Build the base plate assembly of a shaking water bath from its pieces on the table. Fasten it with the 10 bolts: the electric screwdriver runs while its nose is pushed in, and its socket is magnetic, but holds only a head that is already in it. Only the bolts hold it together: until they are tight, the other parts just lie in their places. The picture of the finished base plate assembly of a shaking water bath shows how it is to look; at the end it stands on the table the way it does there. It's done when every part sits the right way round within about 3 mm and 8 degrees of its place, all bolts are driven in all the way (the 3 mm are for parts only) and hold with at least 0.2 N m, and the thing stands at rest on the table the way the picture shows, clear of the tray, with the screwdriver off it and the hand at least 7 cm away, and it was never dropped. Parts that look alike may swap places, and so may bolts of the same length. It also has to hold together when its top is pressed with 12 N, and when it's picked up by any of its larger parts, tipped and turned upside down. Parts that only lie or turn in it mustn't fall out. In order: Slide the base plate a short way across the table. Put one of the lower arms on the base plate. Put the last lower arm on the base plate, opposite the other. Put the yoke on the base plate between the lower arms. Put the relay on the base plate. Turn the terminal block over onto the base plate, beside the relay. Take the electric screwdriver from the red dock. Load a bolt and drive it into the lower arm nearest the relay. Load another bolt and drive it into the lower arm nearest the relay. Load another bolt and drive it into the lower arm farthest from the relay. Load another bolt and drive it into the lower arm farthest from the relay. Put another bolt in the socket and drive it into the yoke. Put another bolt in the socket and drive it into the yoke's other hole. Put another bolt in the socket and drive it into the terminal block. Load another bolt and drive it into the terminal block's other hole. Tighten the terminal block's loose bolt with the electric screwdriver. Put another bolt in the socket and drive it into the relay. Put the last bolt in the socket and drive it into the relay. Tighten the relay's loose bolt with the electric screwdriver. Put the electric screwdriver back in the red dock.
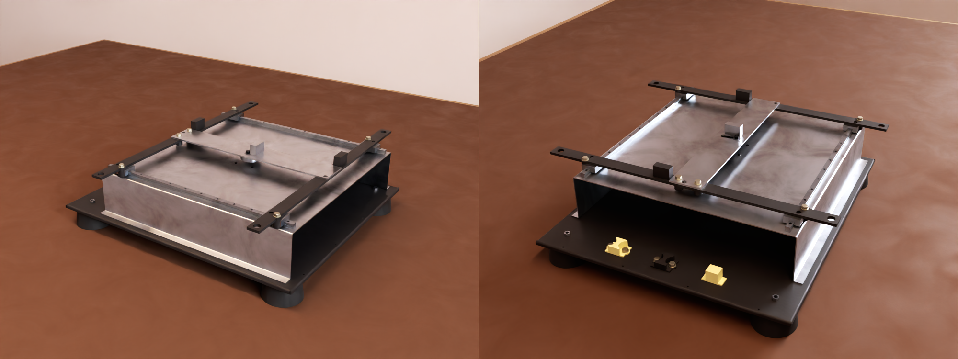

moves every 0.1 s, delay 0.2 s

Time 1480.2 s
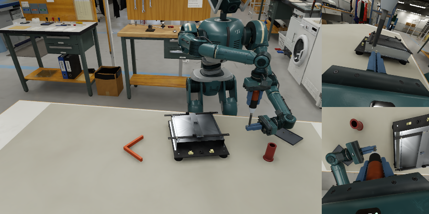C532 R608647484499600500401499488034e544591525 L606682483401509488488499599002e659658562

hold
hold
hold
hold
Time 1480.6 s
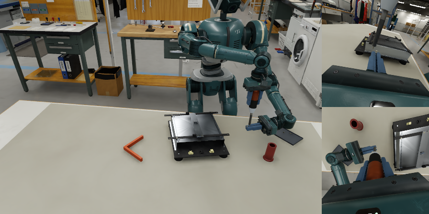C532 R608647484499600500401499488034e544591525 L606682483401509488488499599002e659658562

hold
hold
hold
hold
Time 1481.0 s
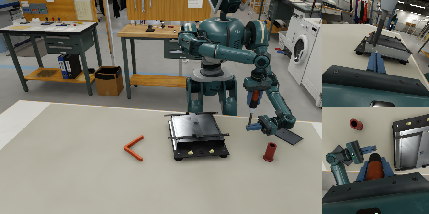C532 R608647484499600500401499488034e544591525 L606682483401509488488499599002e659658562

hold
hold
hold
hold
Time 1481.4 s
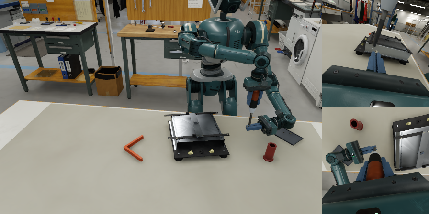C532 R608647484499600500401499488034e544591525 L606682483401509488488499599002e659658562

hold
hold
hold
hold
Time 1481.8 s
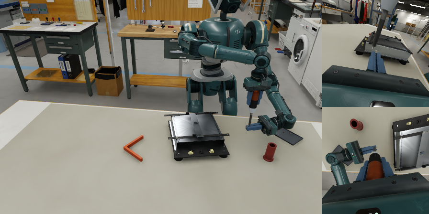C532 R608647484499600500401499488034e544591525 L606682483401509488488499599002e659658562

hold
hold
hold
hold
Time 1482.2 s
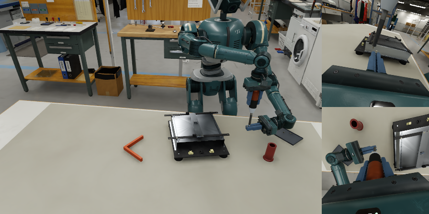C532 R608647484499600500401499488034e544591525 L606682483401509488488499599002e659658562

hold
hold
hold
hold
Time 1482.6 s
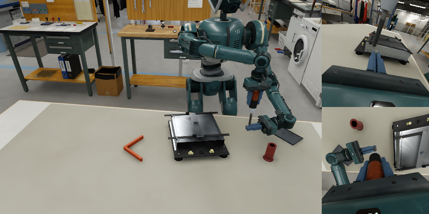C532 R608647484499600500401499488034e544591525 L606682483401509488488499599002e659658562

hold
hold
hold
hold
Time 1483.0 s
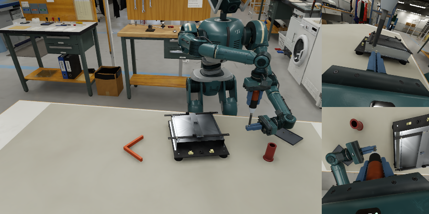C532 R608647484499600500401499488034e544591525 L606682483401509488488499599002e659658562

hold
hold
hold
hold
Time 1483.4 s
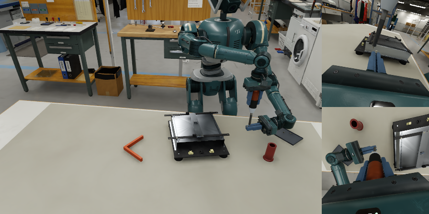C532 R608647484499600500401499488034e544591525 L606682483401509488488499599002e659658562

hold
hold
hold
hold
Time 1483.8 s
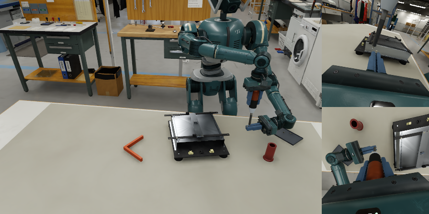C532 R608647484499600500401499488034e544591525 L606682483401509488488499599002e659658562

hold
hold
hold
hold
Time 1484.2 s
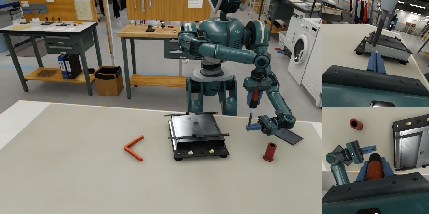C532 R608647484499600500401499488034e544591525 L606682483401509488488499599002e659658562

hold
hold
hold
hold
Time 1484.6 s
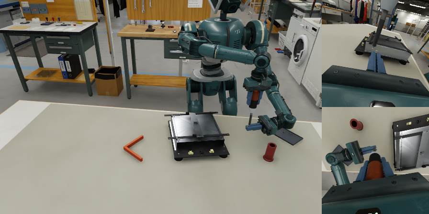C532 R608647484499600500401499488034e544591525 L606682483401509488488499599002e659658562

L502500501499500500500
L508501502498500498500
L518503504497501492500
L532507507494503482500
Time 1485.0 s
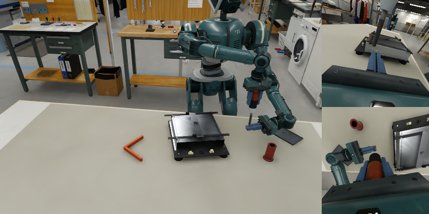C532 R608647484499600500401499489034e544591525 L607682484401510488488501599002e660658562

L543512511490505472500
L547515514487507465500
L545516515487510461500
L544516514488513460500
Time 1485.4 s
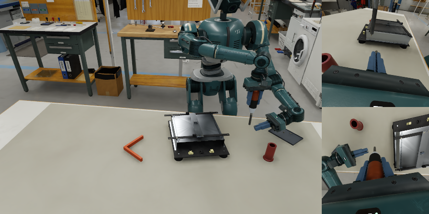C532 R608647484499600500401499488034e544591525 L623687487410543491497516599002e673659567

L544516513490515460500
R499499500500501500500 L546515512492517460500
R499499500501501500500 L546515513494518461500
R499498501503500500500 L547515513497518464500
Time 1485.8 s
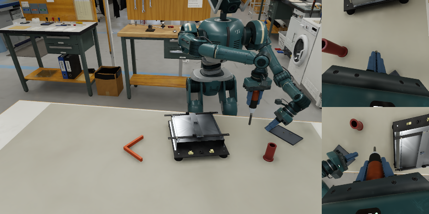C532 R608647484499600500401499489034e544591525 L641694493446584496530524592002e685654568

R500498501504500500500 L545516512499517468500e515485498
R500498501504500501500 L537516510500513475500
R499498501503500501500 L525515507500509483500
R499498500502500500500 L513515505501505491500
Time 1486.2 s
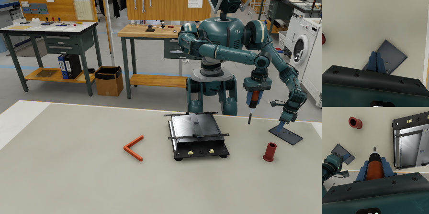C532 R607646484498600505401499489034e546591525 L659700498489599500558507581002e691648568

R499499500 L506512502
R499499500501500500500 L501509500
L499506500
R500499500 L499504500
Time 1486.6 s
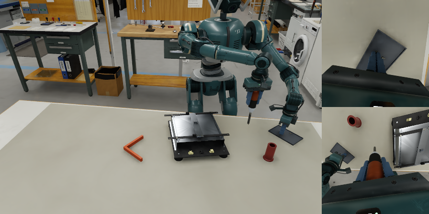C532 R607646484498600507401499489034e546591525 L663705499497600501562501578002e691648568

L499503500
hold
L500500500500500500514
L500500500500500500508
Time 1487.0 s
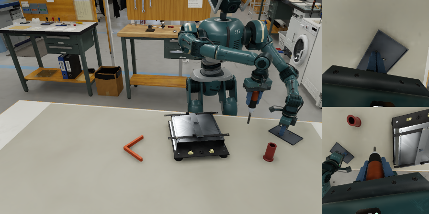C532 R607646484498600507401499489034e546592525 L663706499497600501562501579002e690649568

hold
hold
hold
L500498500
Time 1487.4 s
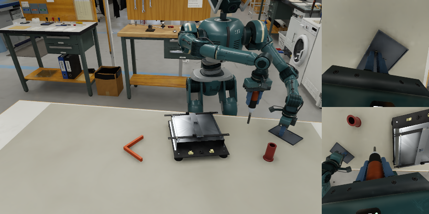C532 R607646484498600507401499489034e546592525 L663706499497600501562501578009e690649568

L499495500
L497489499500499502500
L492485498500497505500
L483480494499494512500
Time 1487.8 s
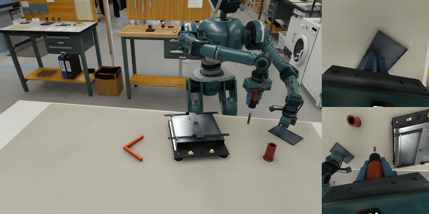C532 R607646484498600507401499489034e546592525 L662704499496600501562502579010e690648568

L472478491499490520500
L463478490501486528500
L458480490502484533505
L460481489504484535500
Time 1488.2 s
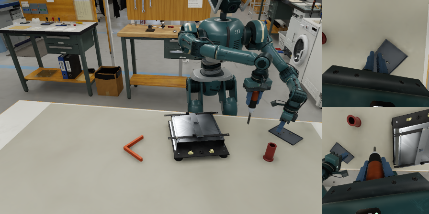C532 R607646484498600507401499489034e546592525 L654697496476597499551514585010e690649568

L462483488505485536500
L463484488507486537500
L463485490509487537500
L464484490510489537500
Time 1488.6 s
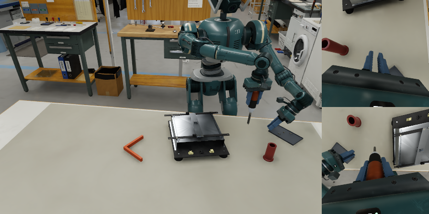C532 R607646484498600507401499489034e546592525 L635688491428569494516526595015e682655568

L464484489511491536500
L465484488511493535503
L466485489510495531500
L471488491508497524494
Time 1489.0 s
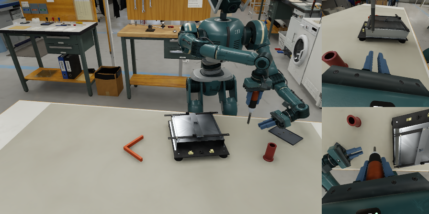C532 R607646484498600507401499489034e546592525 L622683487405531490495514599016e673658567

L477492494506498516500
L485496496503499509500
L491498498501500504500
hold
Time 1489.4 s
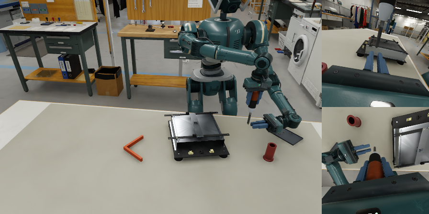C532 R607646484498600507401499489034e546592525 L611678484401501488488500599012e662657562

L499500500
hold
hold
hold
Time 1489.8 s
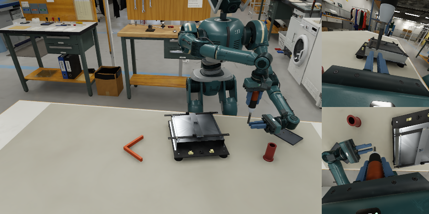C532 R607646484498600507401499489034e546592525 L610678483401499488488500599012e660657561

hold
hold
hold
hold
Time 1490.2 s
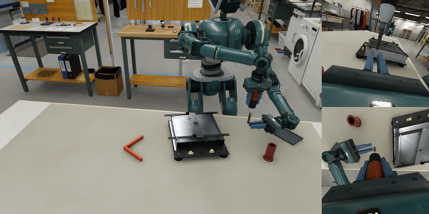C532 R607646484498600507401499489034e546592525 L610678483401499488488500599012e660657561

hold
hold
hold
hold
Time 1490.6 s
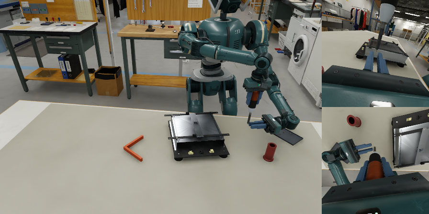C532 R607646484498600507401499489034e546592525 L610678483401500488488500599012e660657561

hold
hold
hold
hold
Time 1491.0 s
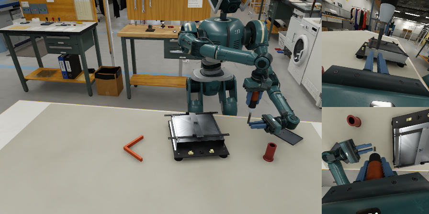C532 R607646484498600507401499489034e546592525 L610678483401500488488500599012e660657561

hold
hold
hold
hold
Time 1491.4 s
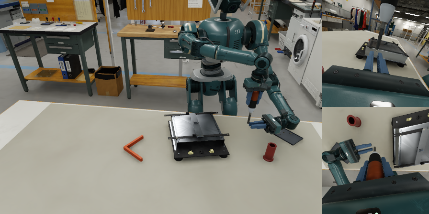C532 R607646484498600507401499489034e546592525 L610678483401500488488500599012e660657561

hold
hold
hold
hold
